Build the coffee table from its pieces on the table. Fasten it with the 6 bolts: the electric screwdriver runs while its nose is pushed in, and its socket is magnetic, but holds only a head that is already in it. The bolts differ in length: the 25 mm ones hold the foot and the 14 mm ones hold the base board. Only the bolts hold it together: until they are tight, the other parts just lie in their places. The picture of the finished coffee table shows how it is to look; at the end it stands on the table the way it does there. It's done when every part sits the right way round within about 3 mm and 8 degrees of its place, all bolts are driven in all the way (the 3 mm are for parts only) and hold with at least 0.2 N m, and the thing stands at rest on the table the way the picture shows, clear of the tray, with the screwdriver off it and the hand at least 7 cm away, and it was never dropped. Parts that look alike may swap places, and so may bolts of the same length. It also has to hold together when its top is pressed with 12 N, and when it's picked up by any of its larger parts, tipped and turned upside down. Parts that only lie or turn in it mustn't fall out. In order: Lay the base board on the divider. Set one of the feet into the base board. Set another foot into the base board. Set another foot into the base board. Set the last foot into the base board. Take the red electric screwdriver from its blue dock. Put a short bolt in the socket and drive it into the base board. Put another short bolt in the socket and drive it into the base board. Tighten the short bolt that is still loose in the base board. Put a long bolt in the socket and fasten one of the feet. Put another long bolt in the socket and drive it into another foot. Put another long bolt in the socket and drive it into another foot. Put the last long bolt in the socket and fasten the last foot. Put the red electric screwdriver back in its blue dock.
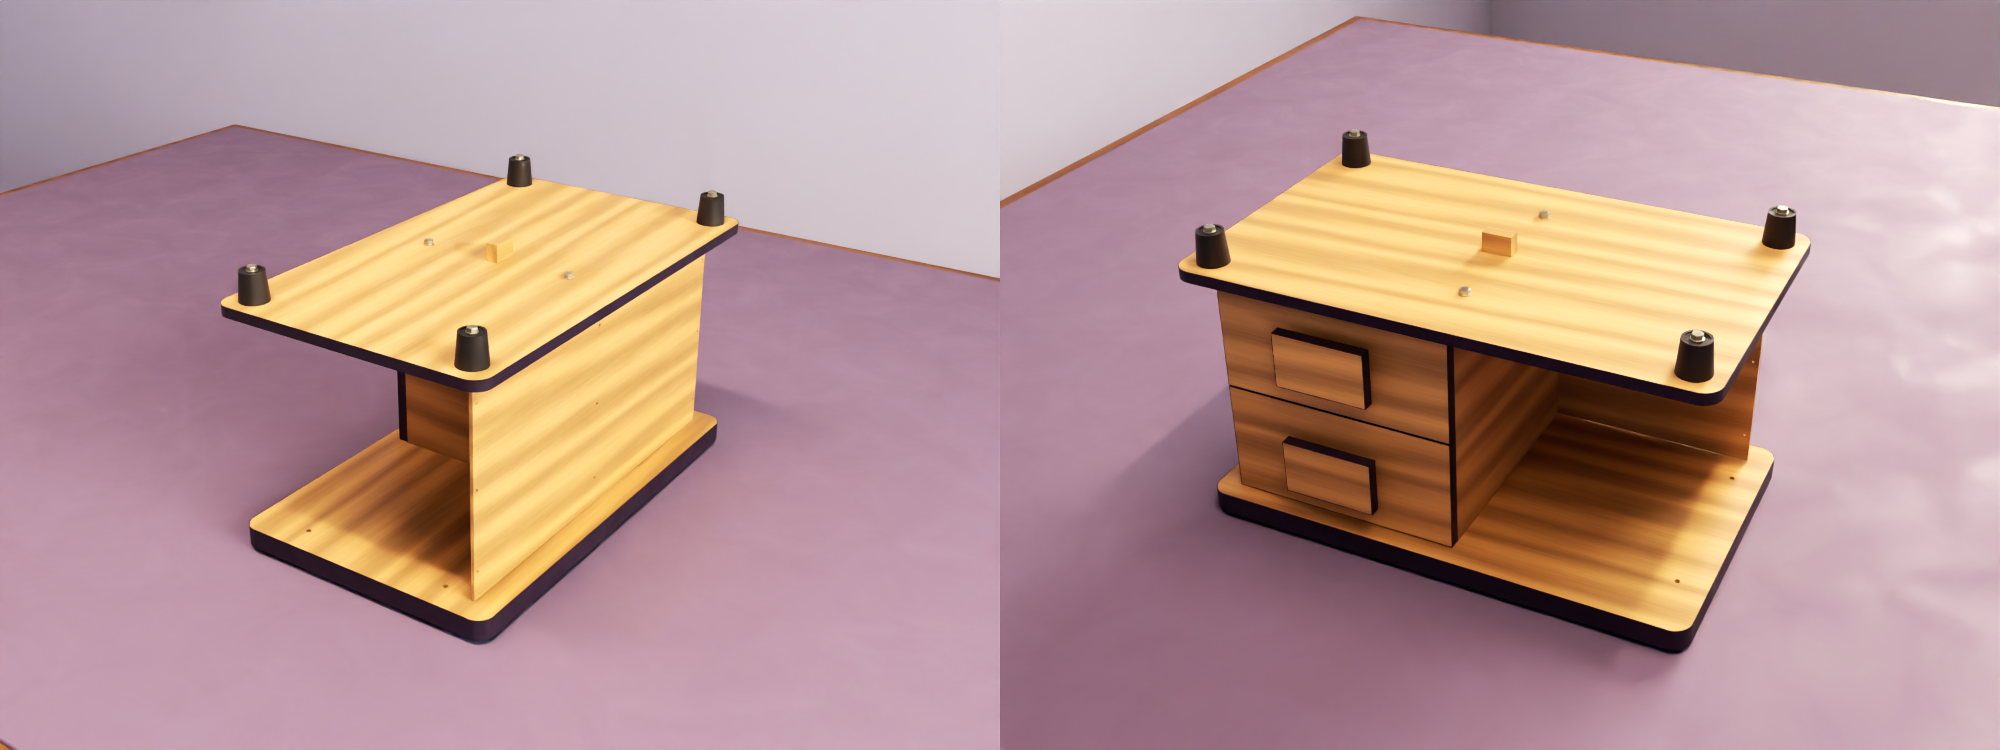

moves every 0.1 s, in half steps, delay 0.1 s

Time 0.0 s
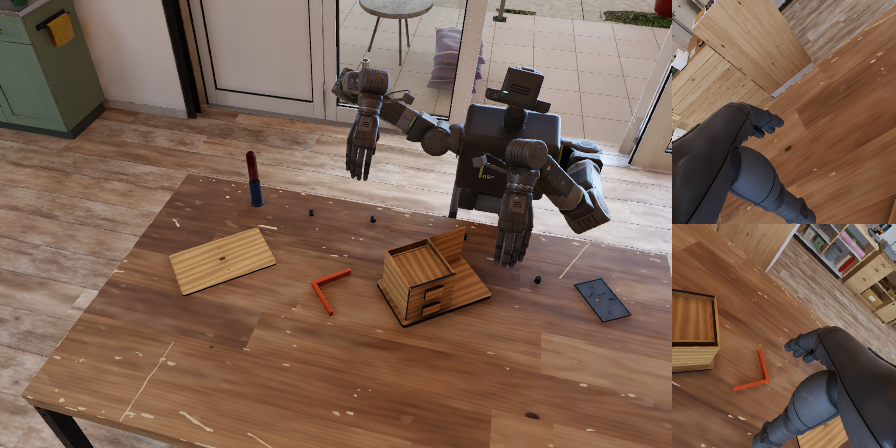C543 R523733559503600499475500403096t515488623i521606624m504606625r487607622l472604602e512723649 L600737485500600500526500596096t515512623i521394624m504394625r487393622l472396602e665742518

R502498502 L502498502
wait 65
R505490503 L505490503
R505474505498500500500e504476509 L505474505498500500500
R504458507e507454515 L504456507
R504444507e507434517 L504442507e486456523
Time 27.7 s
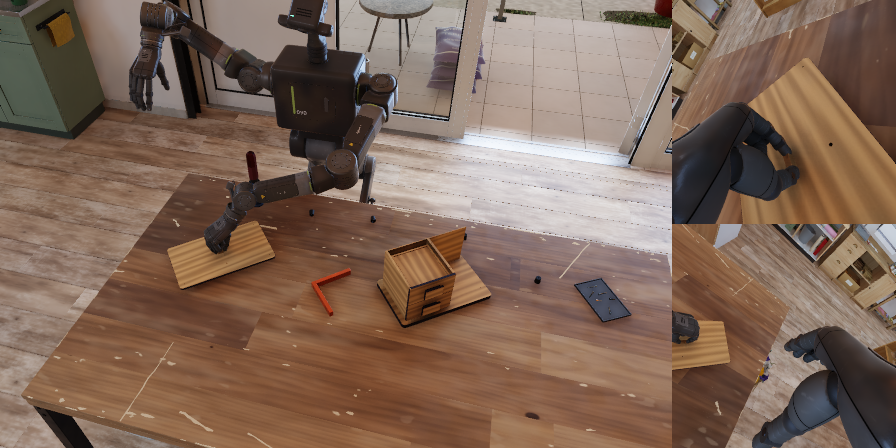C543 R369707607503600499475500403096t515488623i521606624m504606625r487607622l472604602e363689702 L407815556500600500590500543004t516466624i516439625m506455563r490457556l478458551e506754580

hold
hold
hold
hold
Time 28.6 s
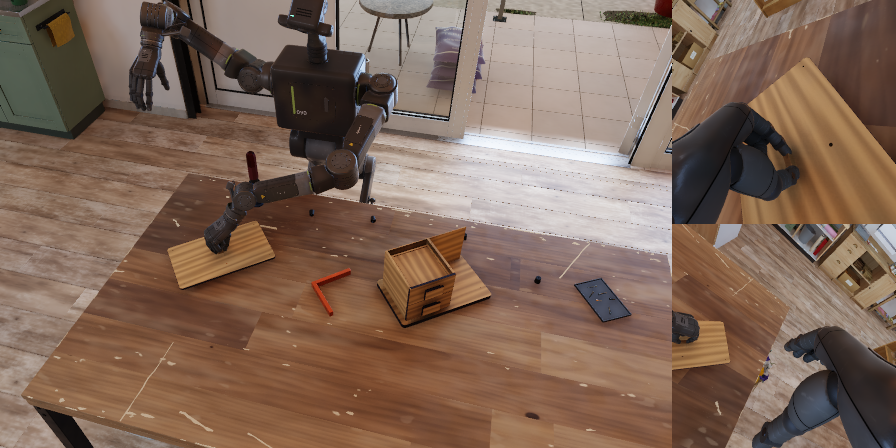C543 R369707607503600499475500403096t515488623i521606624m504606625r487607622l472604602e363689702 L407815556500600500590500543004t516466624i516439625m506455563r490457556l478458551e506754580

hold
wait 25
L504492501
L504484501
L510472500
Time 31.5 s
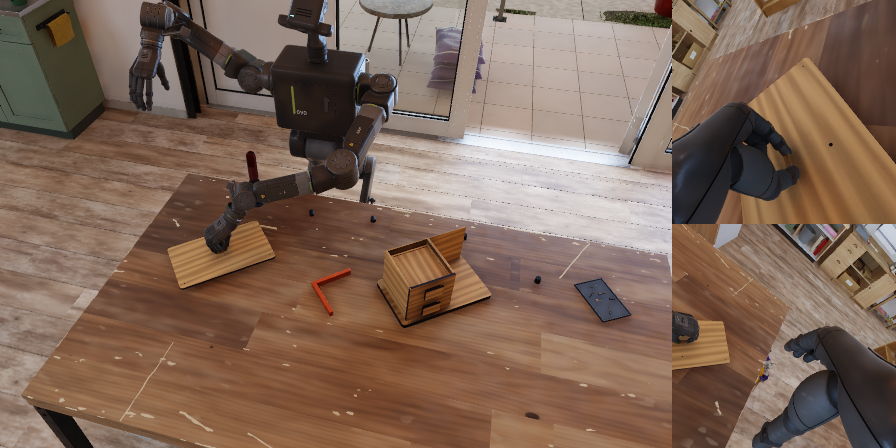C543 R369707607503600499475500403096t515488623i521606624m504606625r487607622l472604602e363689702 L408814556500600500590500543004t516466624i516439625m506455563r490457556l478458551e506753579

L532460498
L556452495
L572446492e573470469
L578446491
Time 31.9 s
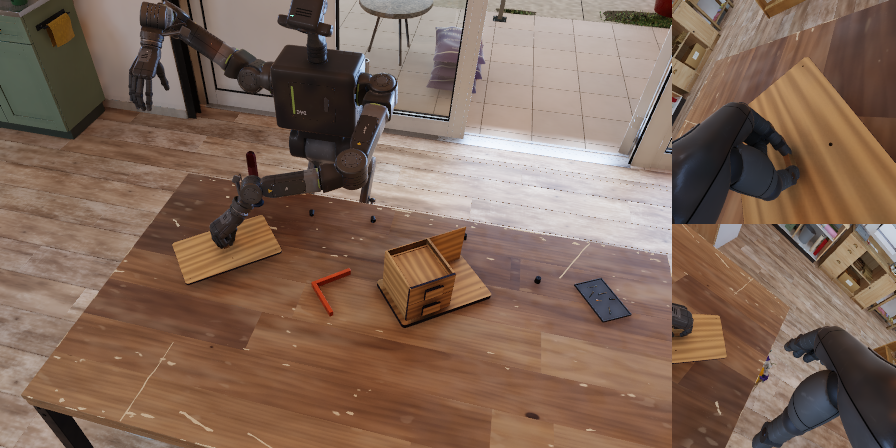C543 R369707607503600499475500403096t515488623i521606624m504606625r487607622l472604602e363689702 L417806555500600500590500543004t516466624i516439625m506455563r490457556l478458551e517749574

L580448490
L580452490
L582450490500502500500e577470487
L582448490
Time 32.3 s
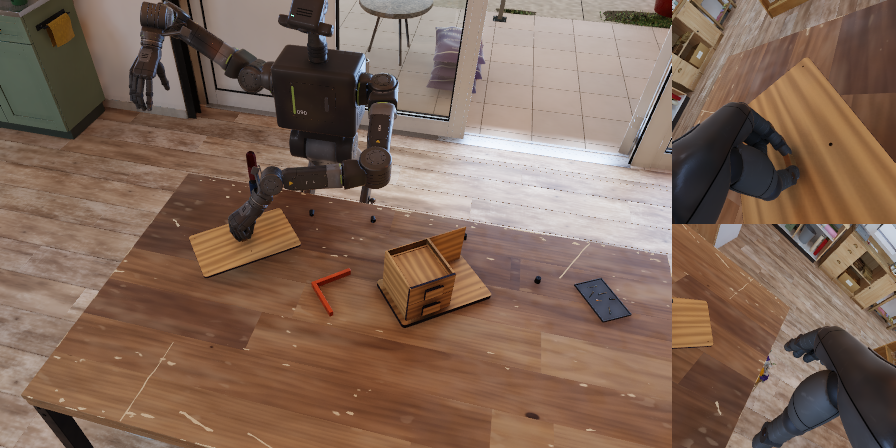C543 R369707607503600499475500403096t515488623i521606624m504606625r487607622l472604602e363689702 L433796552499600499590501543004t516466624i516439625m506455563r490457556l478458551e534744570

L581450488
L583454486
L583456486
L581458486502502500500
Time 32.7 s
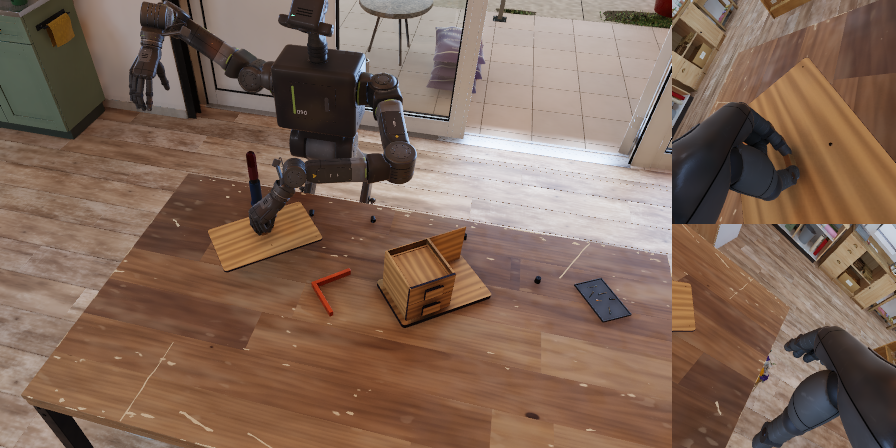C543 R369707607503600499475500403096t515488623i521606624m504606625r487607622l472604602e363689702 L452785549499600499591501542004t516466624i516439625m506455563r490457556l478458551e550739570

L581460486e569476511
L585462485
L589462486
L589464486
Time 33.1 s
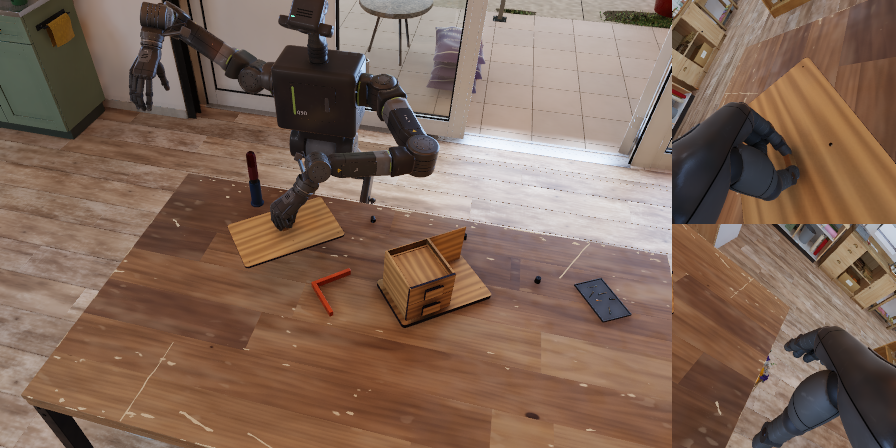C543 R369707607503600499475500403096t515488623i521606624m504606625r487607622l472604602e363690702 L468779546499600500591501542004t516466624i516439625m506455563r490457556l478458551e566735574

L587468487500502500500
L585470485e563484530
L587472485
L589472484
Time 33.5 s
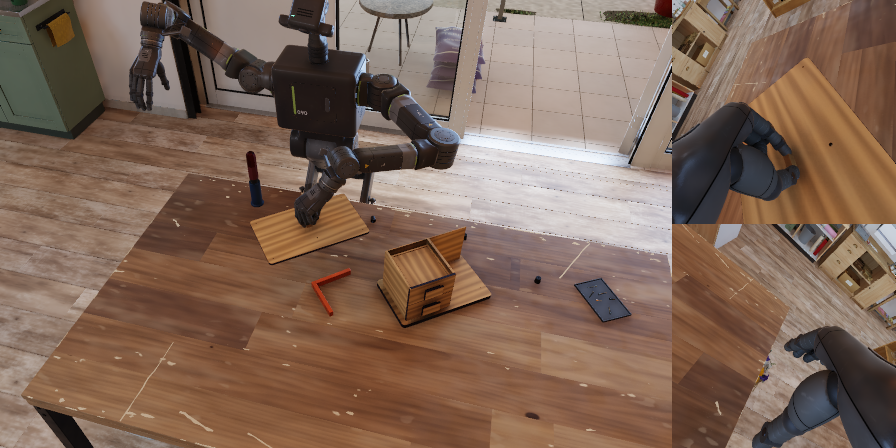C543 R369707607503600499475500403096t515488623i521606624m504606625r487607622l472604602e363689702 L485773543499600499591501541004t516466624i516439625m506455563r490457556l478458551e580733580

L590476482
L588478480500502498500
L590482480
L592484480500502500500
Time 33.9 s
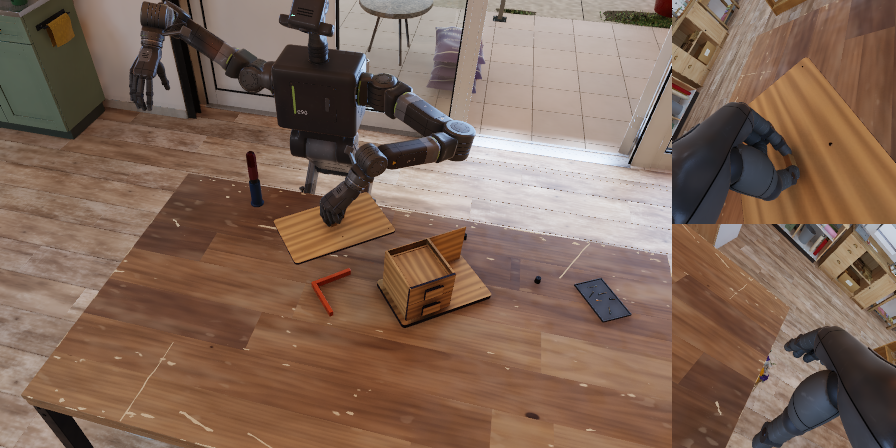C543 R369707607503600499475500403096t515488623i521606624m504606625r487607622l472604602e363689702 L504769539500600499592500540004t516466624i516439625m506455563r490457556l478458551e591732588

L592486482e545492540
L592488482
L592492482
L590496482
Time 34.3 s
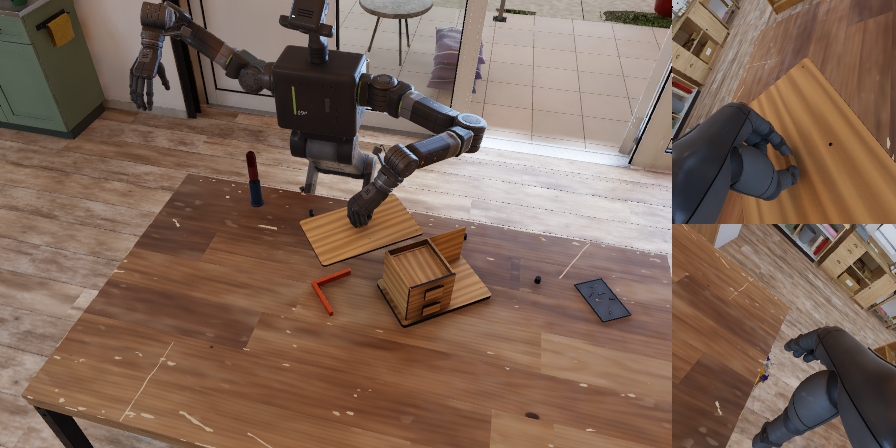C543 R369707607503600499475500403096t515488623i521606624m504606625r487607622l472604602e363690702 L523767535499600499592501540004t516466624i516439625m506455563r490457556l478458551e600731596

L590500482500502500500
L588500480
L588504480
L586508481
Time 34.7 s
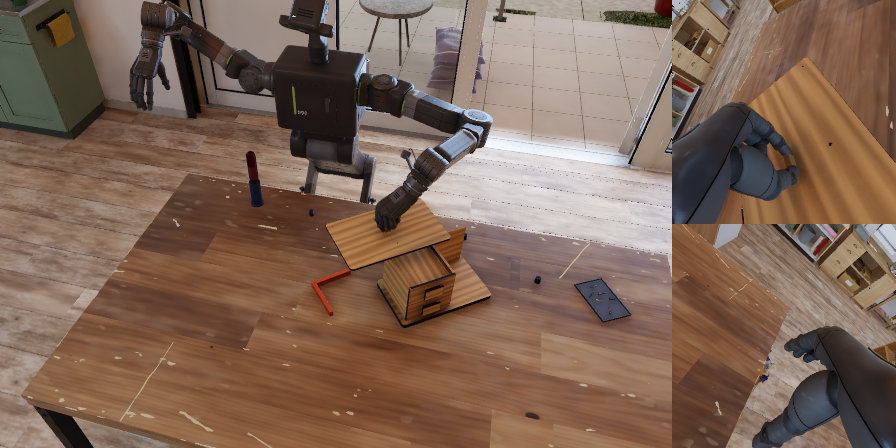C543 R369707607503600499475500403096t515488623i521606624m504606625r487607622l472604602e363690702 L544768530499600499592501539004t516466624i516439625m506455563r490457556l478458551e605732602

L588508480e512496518
L586510481500502498500
L586512483
L584516483
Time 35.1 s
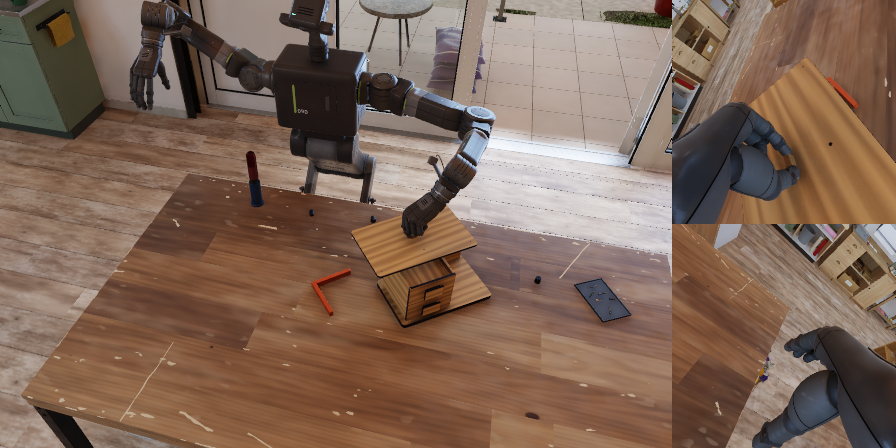C543 R369707607503600499475500403096t515488623i521606624m504606625r487607622l472604602e363689702 L560771527499600499593501538004t516466624i516439625m506455563r490457556l478458551e607732605

L578516482
L566522485500502500500
L543528491
L520530496
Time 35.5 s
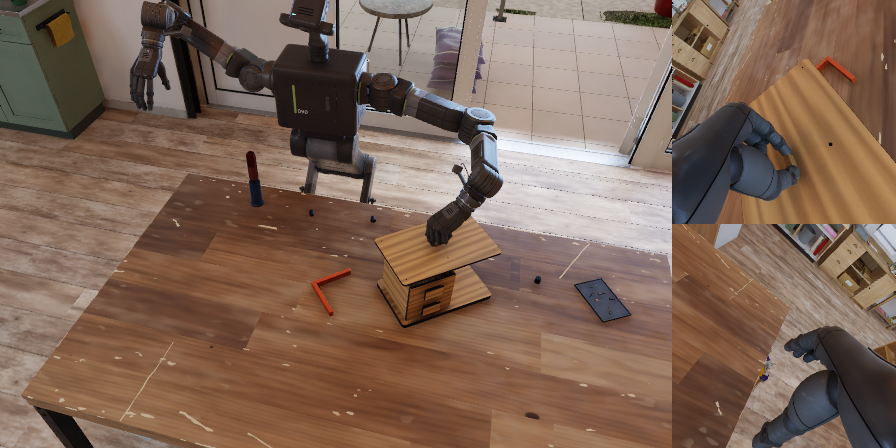C543 R370707607502600499475500403096t515488623i521606624m504606625r487607622l472604602e363689702 L574776523499600499593501537004t516466624i516439625m506455563r490457556l478458551e607733605

L506528501
L502520502
L500510502
hold
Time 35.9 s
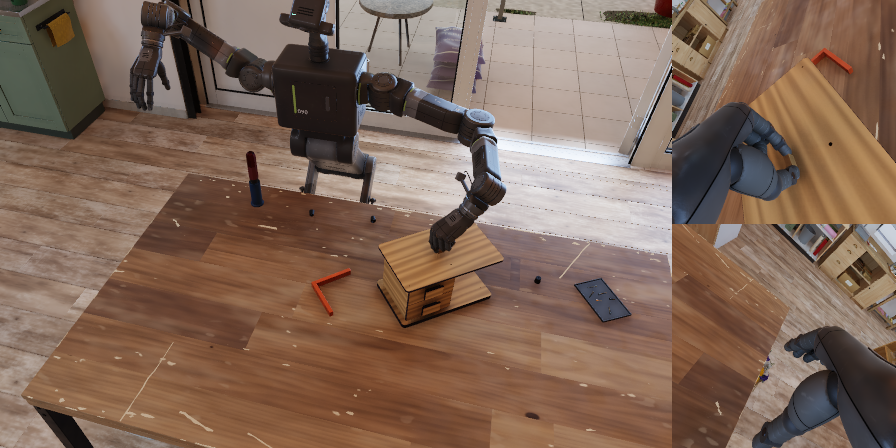C543 R369707607502600499475500403096t515488623i521606624m504606625r487607622l472604602e363689702 L576781523499600499593501537004t516466624i516439625m506455563r490457556l478458551e607735605

hold
hold
hold
hold
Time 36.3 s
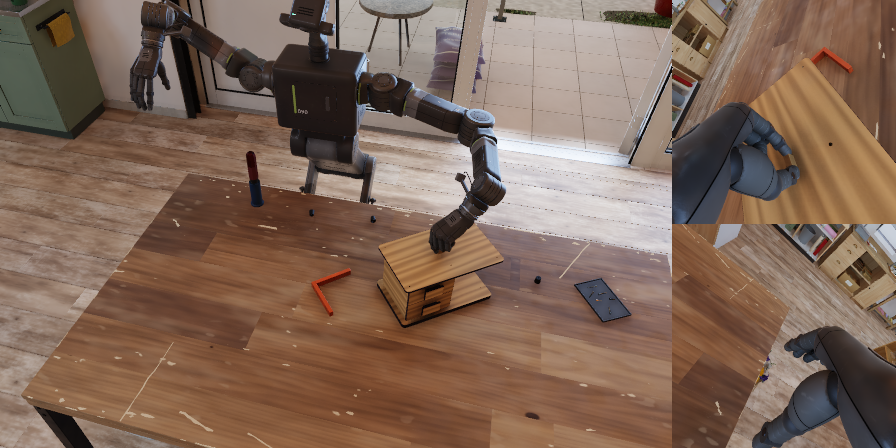C543 R369707607502600499475500403096t515488623i521606624m504606625r487607622l472604602e363689702 L576781523499600499593501537004t516466624i516439625m506455563r490457556l478458551e607735605

hold
Lt501483494
hold
hold
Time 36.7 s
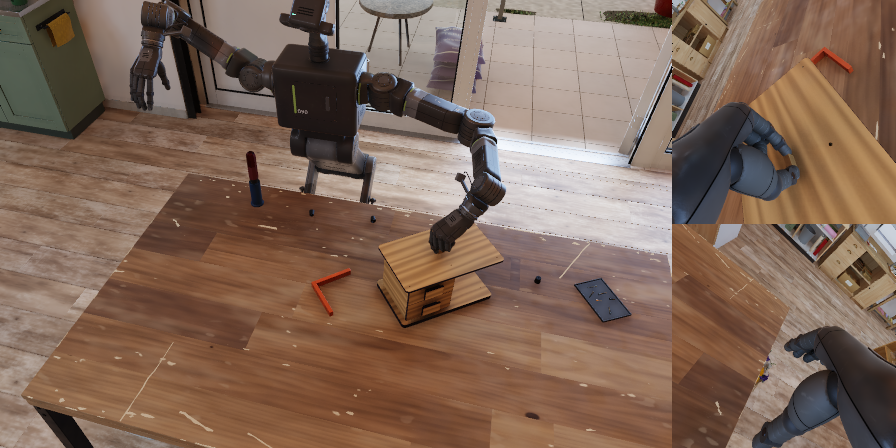C543 R369707607502600499475500403096t515488623i521606624m504606625r487607622l472604602e363689702 L576781523499600499593501537004t516466624i516439625m506455563r490457556l478458551e607735605

hold
hold
hold
hold
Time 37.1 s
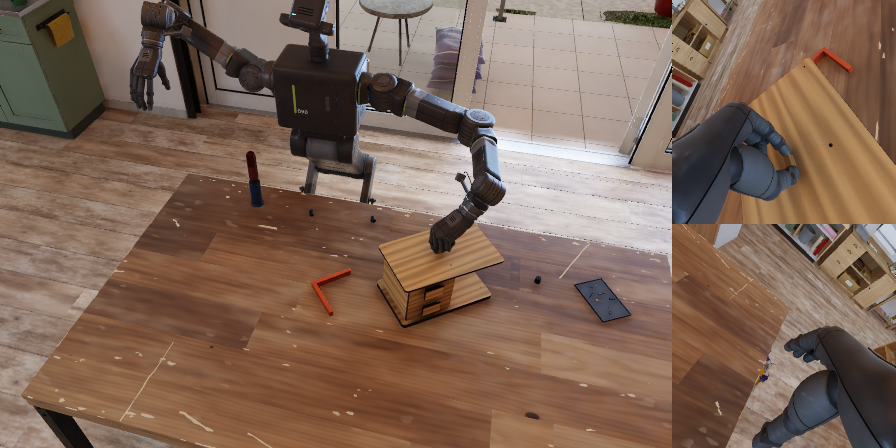C543 R369707607502600499475500403096t515488623i521606624m504606625r487607622l472604602e363689702 L576781523499600499593501537004t515466624i516439625m506455563r490457556l478458551e607735605

hold
hold
hold
hold
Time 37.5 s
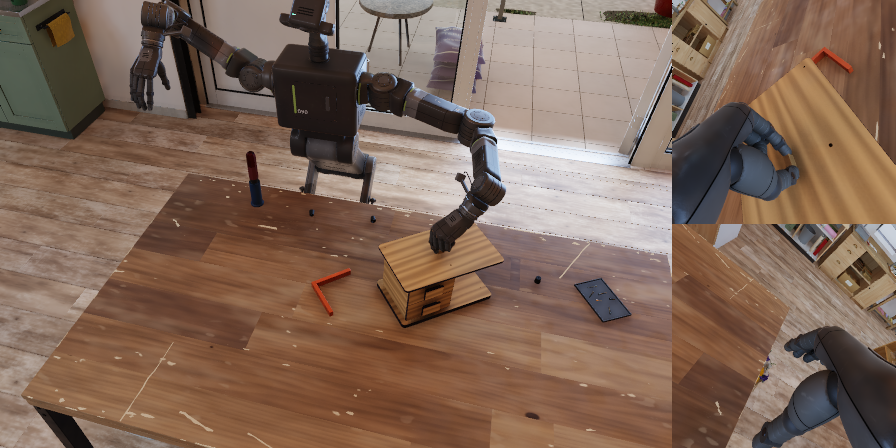C543 R369707607502600499475500403096t515488623i521606624m504606625r487607622l472604602e363689702 L576781523499600499593501537004t515466624i516439625m506455563r490457556l478458551e607735605

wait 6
Lt502483494
hold
hold
hold
hold
hold
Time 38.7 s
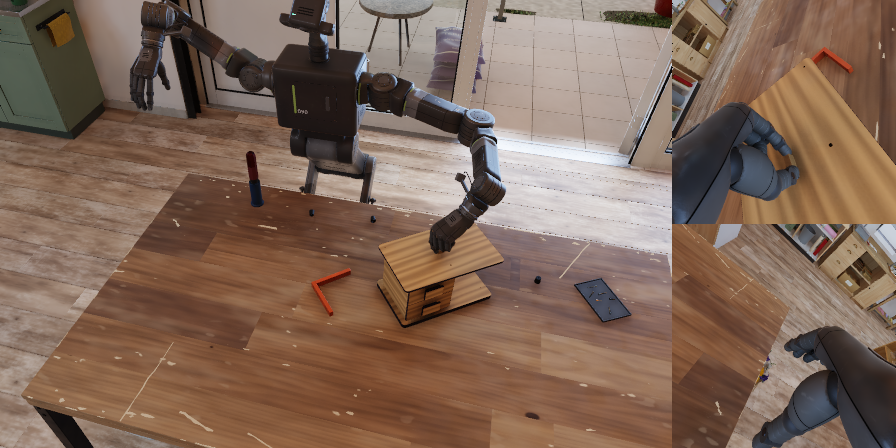C543 R369707607502600499475500403096t515488623i521606624m504606625r487607622l472604602e363689702 L576781523499600499593501537004t515466624i516439625m506455563r490457556l478458551e607735605

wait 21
Lt503483494
hold
hold
hold
Lt501483494
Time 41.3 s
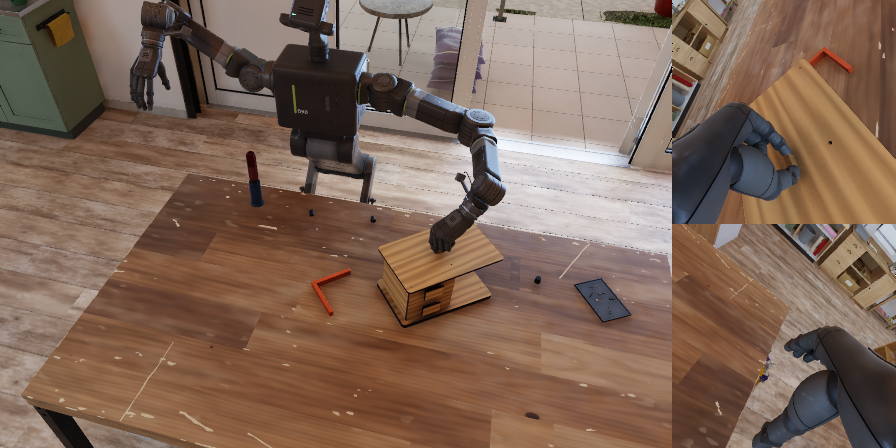C543 R369707607502600499475500403096t515488623i521606624m504606625r487607622l472604602e363689702 L576781523499600499593501537004t517466624i516439625m506455563r490457556l478458551e607735605

hold
hold
hold
hold
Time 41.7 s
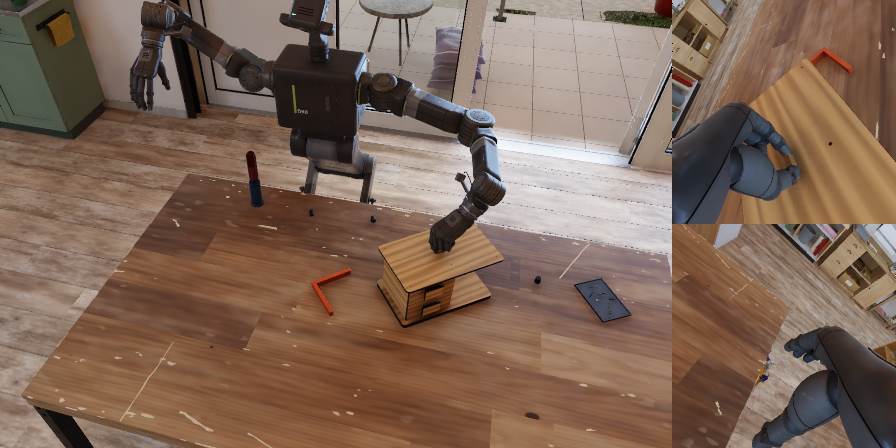C543 R369707607502600499475500403096t515488623i521606624m504606625r487607622l472604602e363689702 L576781523499600499593501537004t516466624i516439625m506455563r490457556l478458551e607735605

hold
hold
hold
hold
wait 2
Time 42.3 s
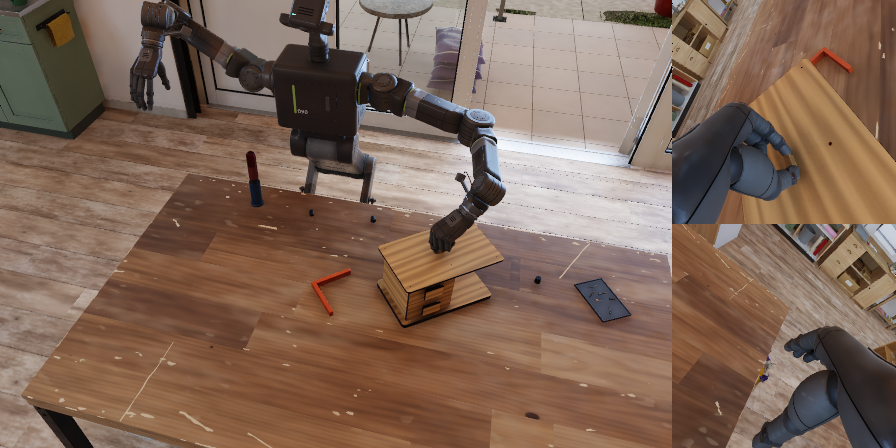C543 R369707607502600499475500403096t515488623i521606624m504606625r487607622l472604602e363689702 L576781523499600499593501537004t516466624i516439625m506455563r490457556l478458551e607735605

hold
hold
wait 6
L498496500500498500500
hold
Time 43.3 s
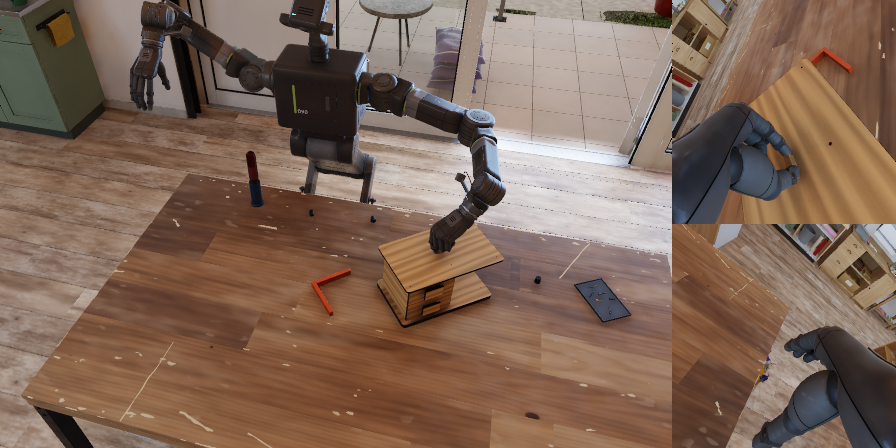C543 R369707607502600499475500403096t515488623i521606624m504606625r487607622l472604602e363689702 L575781523499600499593501537004t516466624i516439625m506455563r490457556l478458551e607735605

L498496500500498500500
hold
L498498500
L498502500
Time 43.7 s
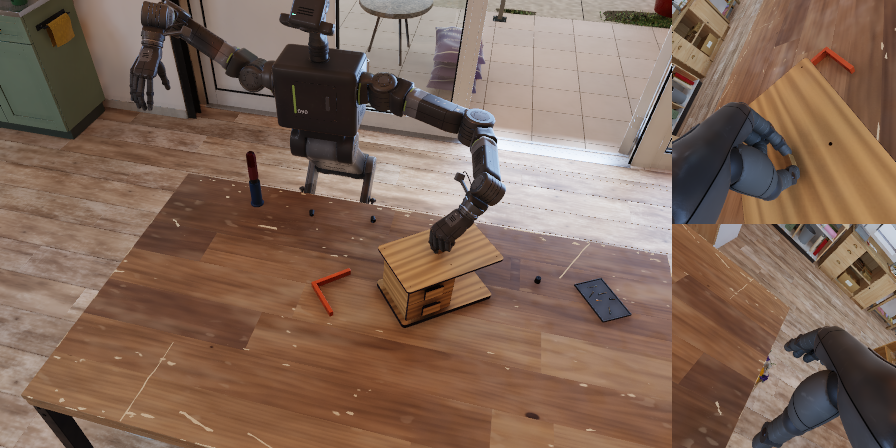C543 R369707607502600499475500403096t515488623i521606624m504606625r487607622l472604602e363689702 L575781523499600499592501538004t516466624i516439625m506455563r490457556l478458551e607735605

L498504500
L498502500
L498502500
L498502500
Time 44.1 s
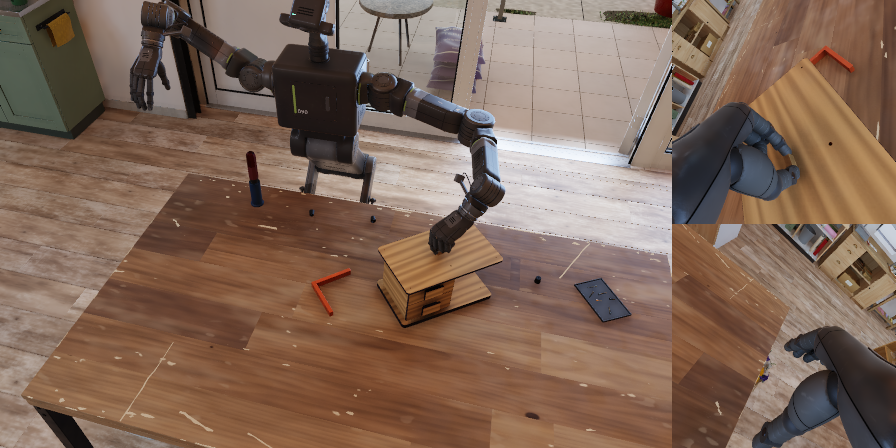C543 R369707607502600499475500403096t515488623i521606624m504606625r487607622l472604602e363689702 L575782523499600499592501538004t516466624i516439625m506455563r490457556l478458551e607735605

L498502500
L498502500
L500502502
L500504500t501483494
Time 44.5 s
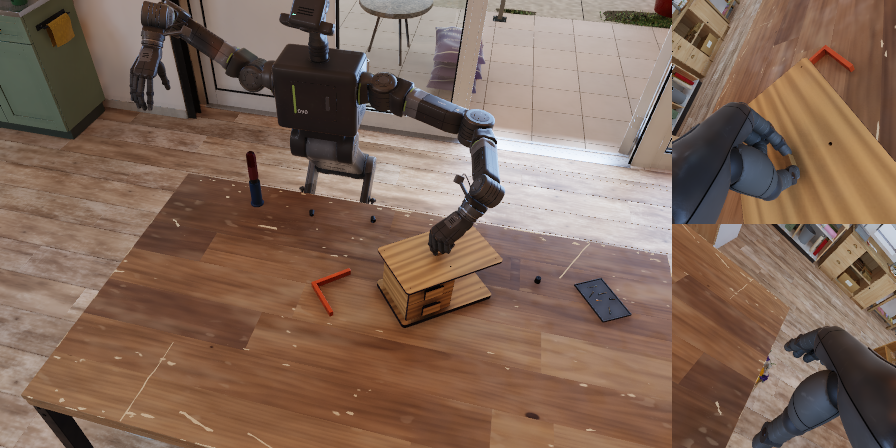C543 R369707607502600499475500403096t515488623i521606624m504606625r487607622l472604602e363689702 L575783523499600499592501538004t516466624i516439625m506455563r490457556l478458551e607735606

L498496500i502516494
L498496500
Li503517494
hold
hold
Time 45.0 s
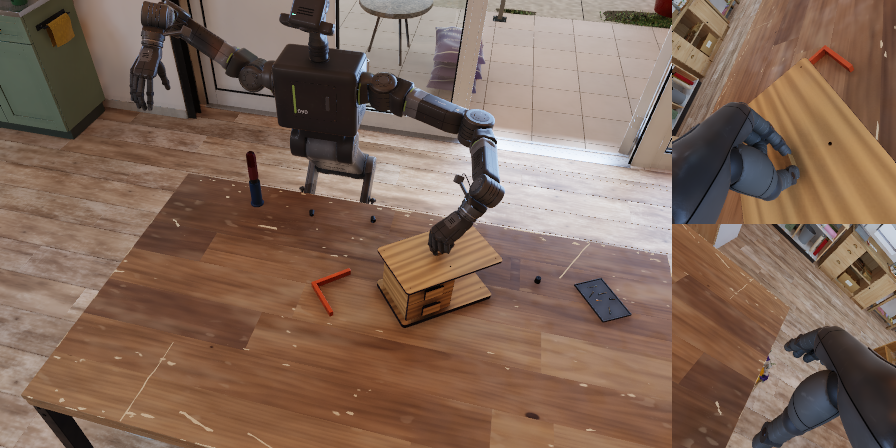C543 R369707607502600499475500403096t515488623i521606624m504606625r487607622l472604602e363689702 L575783523499600499592501538004t516466624i516439625m506455563r490457556l478458551e607735606

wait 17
L500498500
hold
L500500500t500489497i501511497
Lt500497499i500503499
Lt500501500i500499500
Lt500501500i500499500
Lt500502500i500499500
Lt500501500
Lt500503500i500497500
Lt500505500i500496500m500499503r500501502l500501501
Lm500500505r500502506l501502505
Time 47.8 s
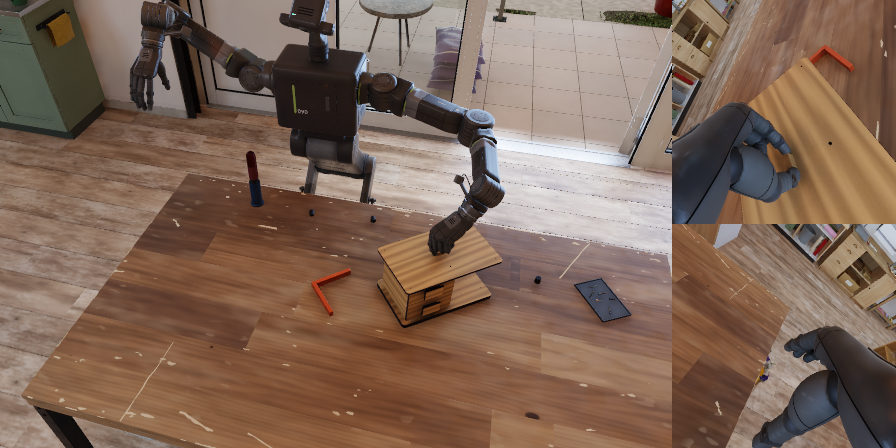C543 R369707607502600499475500403096t515488623i521606624m504606625r487607622l472604602e363689702 L575783523499600499592501538009t515470624i516435626m506455563r490457556l478458551e607735605

Lm500500506r500502504l500502504
L498494500t500503500i500498500m500501504r500501507l501502506
L498486500m500502505r500501505
L500474500l501500504
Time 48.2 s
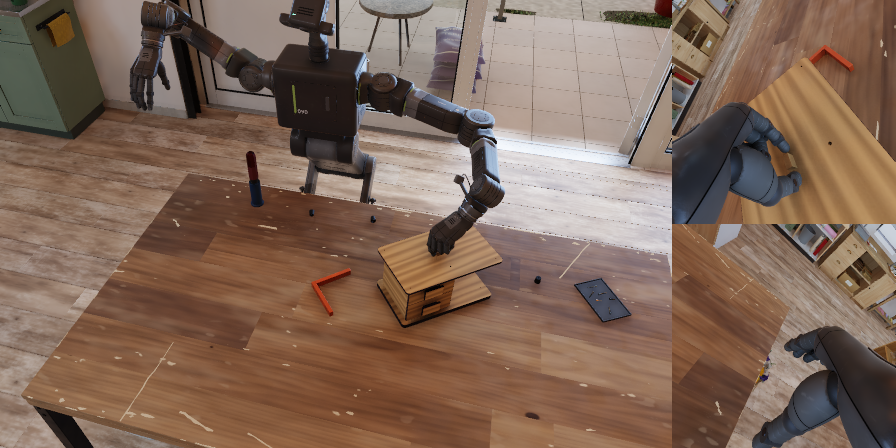C543 R369707607502600499475500403096t515488623i521606624m504606625r487607622l472604602e363689702 L575782523499600499592501538016t515475624i516431626m506456570r490459564l479461557e607735606

L500458502m500501503r500500502l500500502
L498444502i499500500m500500502r500500501
L498434500m500499502
L498436498
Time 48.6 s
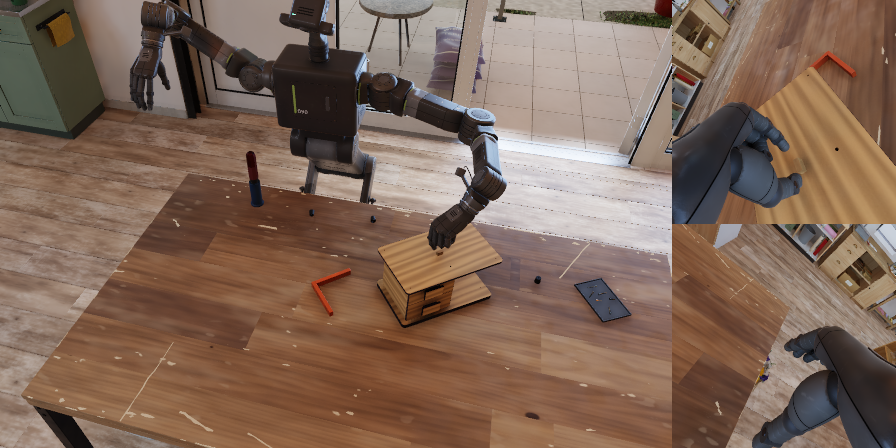C543 R369707607502600499475500403096t515488623i521606624m504606625r487607622l472604602e363689702 L575771524499600499592501538016t515475624i515430626m506457574r490460566l479461559e607733605

L500452498
L500470500
L500486500
hold
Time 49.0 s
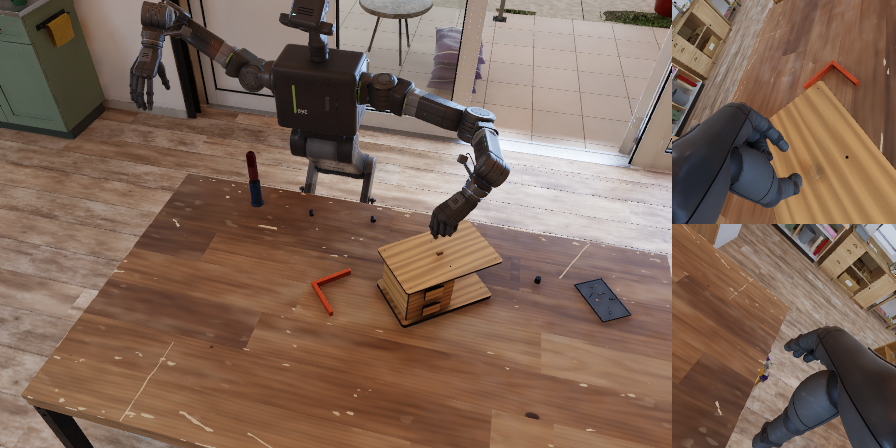C543 R369707607502600499475500403096t515488623i521606624m504606625r487607622l472604602e363689702 L575764523499600499592501538017t515475624i515430626m506457574r490460566l479461559e606731604

hold
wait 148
L496496499t500499500i500502500
L485494499504502501500
L467488496509506502500
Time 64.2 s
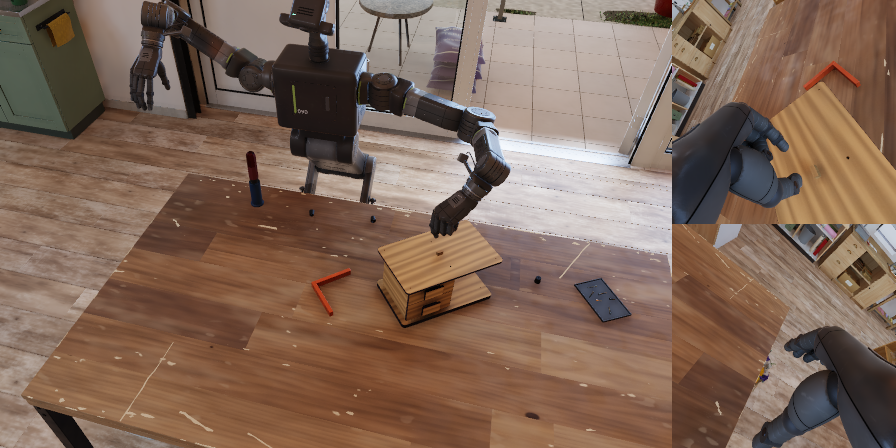C543 R369707607502600499475500403096t515488623i521606624m504606625r487607622l472604602e363689702 L575764523499600499592501538016t515475624i515431626m506457574r490460566l479461559e605731603

L443482491513510506500
L422480489520514506500
L404486491524518507500e442492436
L394496499526520507500
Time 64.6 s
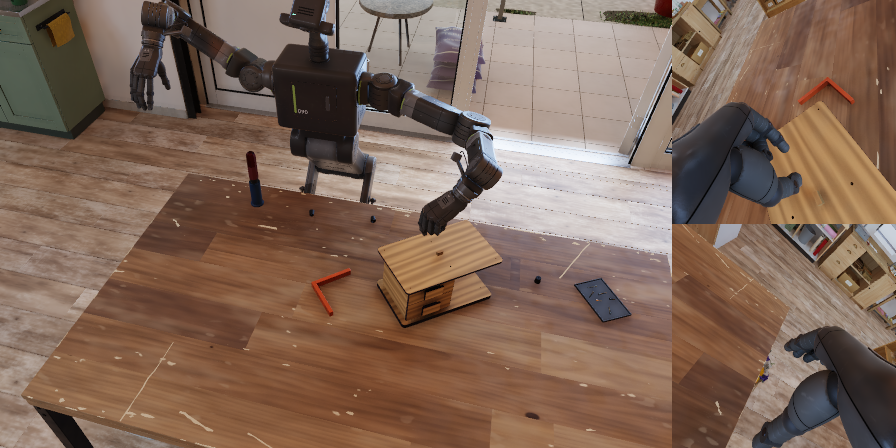C543 R369707607502600499475500403096t515488623i521606624m504606625r487607622l472604602e363689702 L562761522496599511595501531015t515474624i515432626m506456574r490460566l479461559e596731592

L395506507524518506500
L400518518522516506500
L406530529521514504500
L411540536521514504500
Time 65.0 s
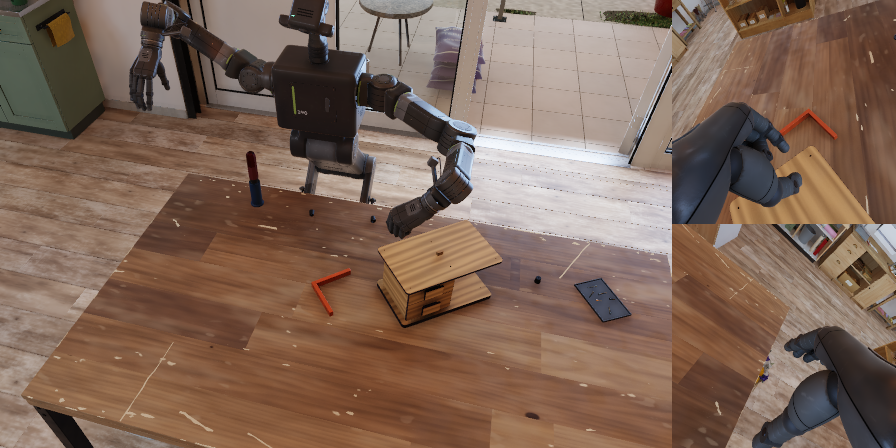C543 R369707607502600499475500403096t515488623i521606624m504606625r487607622l472604602e363690702 L538764526494595530599500517015t515474624i515432626m506456574r490460566l479461559e586733584

L416544541519512502500e475524487
L421550544515512503500
L426552547513510504500
L427556553515508501500
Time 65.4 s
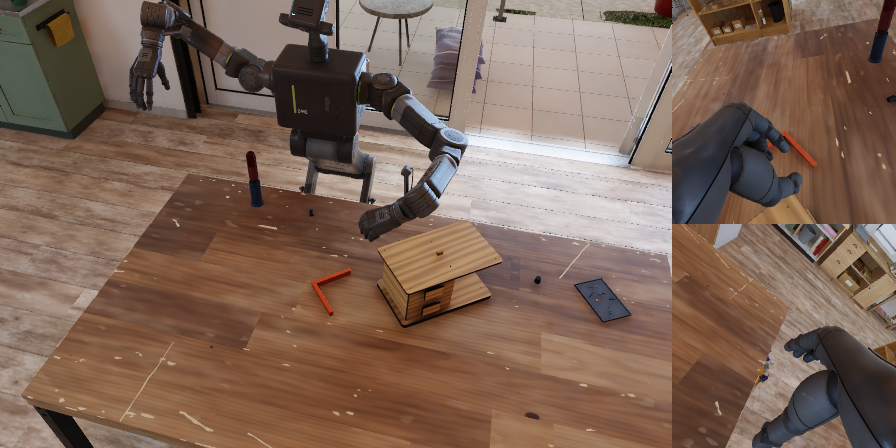C543 R369707607503600499475500403096t515488623i521606624m504606625r487607622l472604602e363689702 L523773534496591541600500509015t515474624i515432626m506456574r490460566l479461559e581739582

L433554554513508502500e489528498
L436556558511508502500
L439556561508506500500
L440554565508506500500
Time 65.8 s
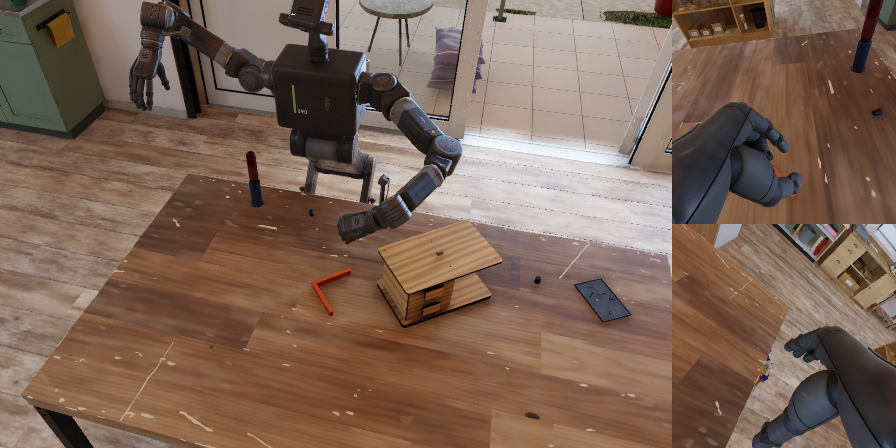C543 R369707607503600499475500403096t515488623i521606624m504606625r487607622l472604602e363689702 L507786548499587549600500503015t515474624i515432626m506456574r490460566l479461559e579746582

L444554568508506500500
L447554572506504501500
L449552573506504501500e499524506
L452548577
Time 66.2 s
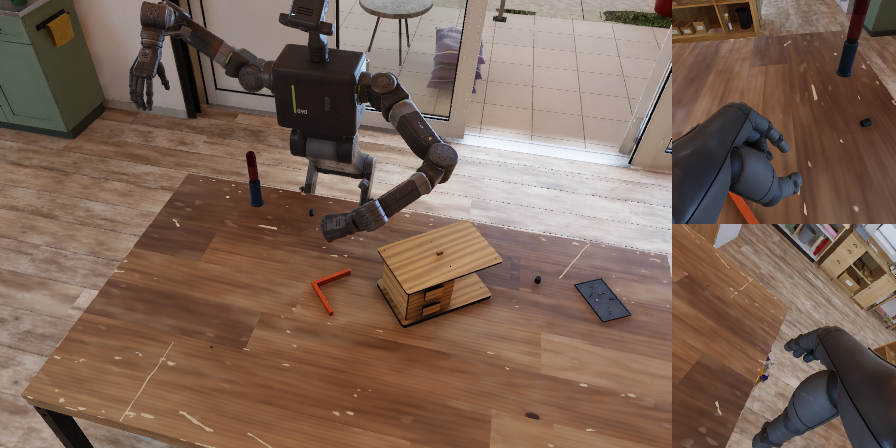C543 R369707607503600499475500403096t515488623i521606624m504606625r487607622l472604602e363689702 L496798563501584554600500499015t515474624i515432626m506456574r490460566l479461559e578752583

L452546579504502501500
L453542581504502501500
L456540584504502501500
L458538584
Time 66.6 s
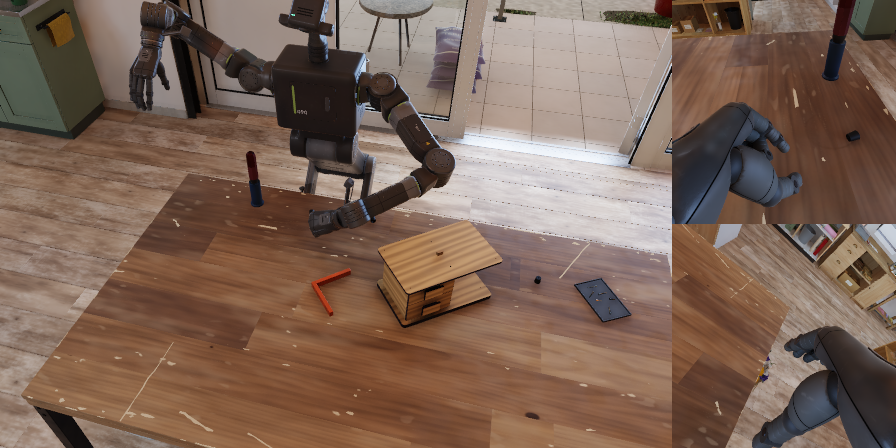C543 R369707607503600499475500403096t515488623i521606624m504606625r487607622l472604602e363689702 L487806578502583556600500497015t515474624i515432626m506456574r490460566l479461559e577758584

L463534579502502502500
L471526567
L479516549e492508502
L489506525500500500500
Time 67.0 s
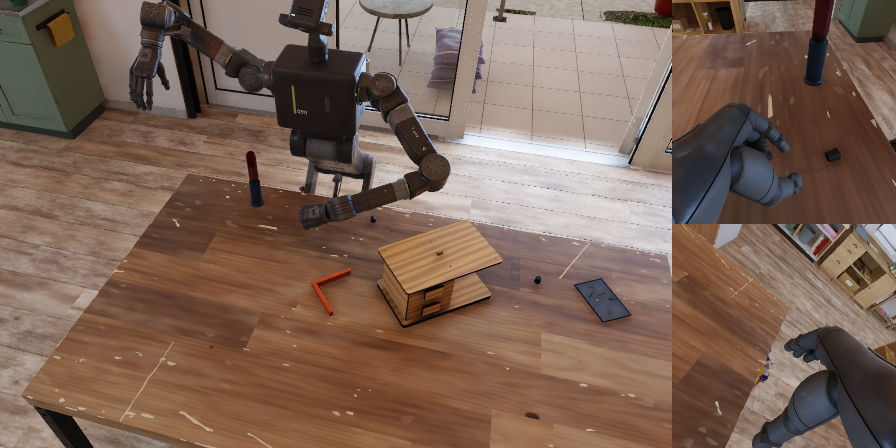C543 R369707607503600499475500403096t515488623i521606624m504606625r487607622l472604602e363689702 L480813593502582557600500496015t515474624i515432626m506456574r490460566l479461559e575762585

L496502509
hold
hold
hold
